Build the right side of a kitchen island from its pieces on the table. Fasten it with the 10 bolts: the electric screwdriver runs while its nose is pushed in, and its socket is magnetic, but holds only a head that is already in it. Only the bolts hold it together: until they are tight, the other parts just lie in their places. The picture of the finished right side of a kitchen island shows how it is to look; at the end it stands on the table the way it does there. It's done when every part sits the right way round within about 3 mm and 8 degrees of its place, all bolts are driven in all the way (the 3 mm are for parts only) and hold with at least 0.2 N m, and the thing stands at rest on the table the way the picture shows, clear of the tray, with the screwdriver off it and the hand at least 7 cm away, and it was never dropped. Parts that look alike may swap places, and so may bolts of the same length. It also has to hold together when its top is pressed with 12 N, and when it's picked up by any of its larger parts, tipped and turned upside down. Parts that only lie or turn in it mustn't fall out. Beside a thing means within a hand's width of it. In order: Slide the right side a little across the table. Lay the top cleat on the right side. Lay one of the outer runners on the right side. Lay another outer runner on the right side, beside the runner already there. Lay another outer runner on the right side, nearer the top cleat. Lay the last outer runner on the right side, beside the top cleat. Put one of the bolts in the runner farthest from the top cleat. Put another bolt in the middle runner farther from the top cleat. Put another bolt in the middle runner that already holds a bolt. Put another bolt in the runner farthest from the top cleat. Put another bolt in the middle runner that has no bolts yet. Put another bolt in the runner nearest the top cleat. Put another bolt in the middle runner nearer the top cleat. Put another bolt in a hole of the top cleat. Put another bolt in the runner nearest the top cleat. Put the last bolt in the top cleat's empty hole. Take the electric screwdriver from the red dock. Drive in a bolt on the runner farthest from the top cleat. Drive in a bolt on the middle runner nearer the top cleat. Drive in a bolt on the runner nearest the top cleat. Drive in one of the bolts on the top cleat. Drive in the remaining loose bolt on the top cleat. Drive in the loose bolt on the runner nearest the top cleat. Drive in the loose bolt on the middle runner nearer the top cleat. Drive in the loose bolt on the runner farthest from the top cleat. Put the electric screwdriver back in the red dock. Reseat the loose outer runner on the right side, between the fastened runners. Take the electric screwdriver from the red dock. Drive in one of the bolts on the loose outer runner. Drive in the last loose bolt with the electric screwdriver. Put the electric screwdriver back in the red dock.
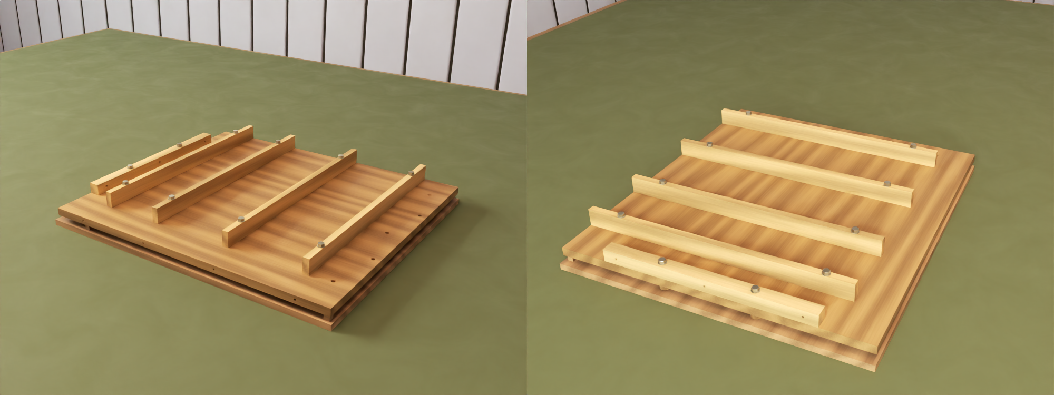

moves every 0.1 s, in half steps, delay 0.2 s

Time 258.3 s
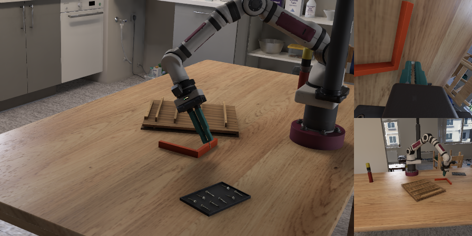C519 R532632583543584467578447467006

R522488600547542485500
R525490597547542485500
R530490597548544487500
R532488598548544489500
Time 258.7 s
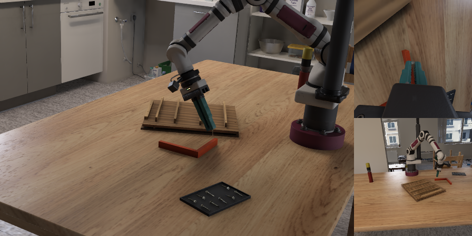C519 R536629603544588481557456430006

R534488592546542490500
R532488586543540490500
R530492575540536492500
R526498561535530495500
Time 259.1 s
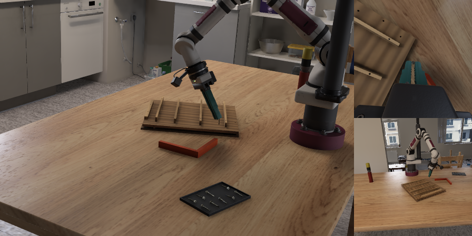C519 R542627623547588494528479406006

R520504544526522496500
R513506529517514497500
R507508515511506498500
R503510505504502500500
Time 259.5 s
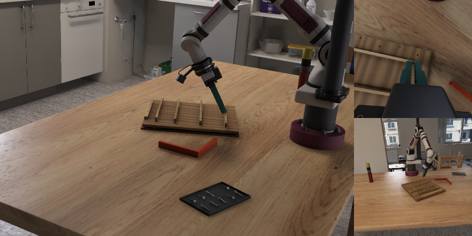C519 R547627634549587503508499400006

hold
R500502500
hold
hold
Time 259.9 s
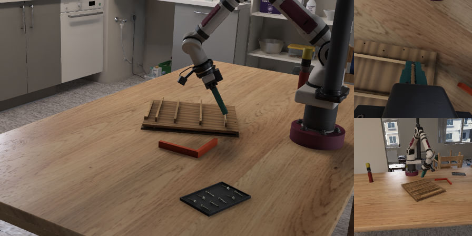C519 R548628635550587505506502400006

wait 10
R500506500
R500512500
R500512500
hold
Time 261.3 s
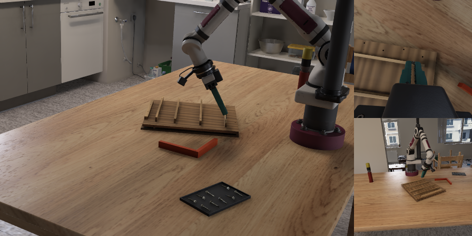C519 R548630635550586505506502400006

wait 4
R500504500
R500500500
R500496500
R500496496
R499498494
